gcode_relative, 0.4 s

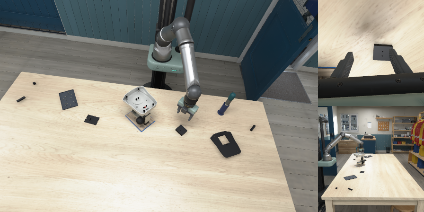R 615 178 868, -1 -1 -100, 55 83 -1, 71. Base. Camera 1216 -13 1788, -57 3 -82, -8 99 9

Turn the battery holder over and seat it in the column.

G91 G1 X41.0 Y3.1 Z-54.0 A-0.1 B-0.2 C-6.9 S71.0
